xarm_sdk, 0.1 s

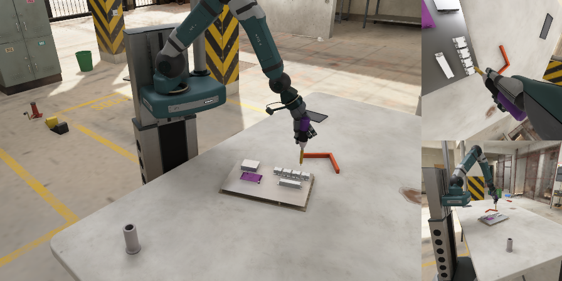R 470 365 201, 85 4 -53, -42 66 -62, 0, tips 71 92 78, 22 51 86, 5 43 73. Base. Camera 1314 -433 815, -80 37 -48, 44 90 -4
arm.set_servo_cartesian([470.4, 365.0, 200.8, -130.3, 35.4, -113.3])
arm.set_gripper_position(0)
arm.move_thumb(71.5, 92.3, 78.4)
arm.move_index(22.0, 50.5, 85.8)
arm.move_middle(4.6, 42.7, 72.8)
base.move(0.0, 0.0, 0.0)

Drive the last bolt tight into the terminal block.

arm.set_servo_cartesian([477.5, 313.0, 201.7, -130.3, 35.4, -117.8])
arm.move_thumb(63.8, 95.9, 79.7)
arm.move_index(22.0, 47.9, 80.0)
arm.move_middle(4.7, 43.9, 67.3)
base.move(0.1, 0.0, 0.0)
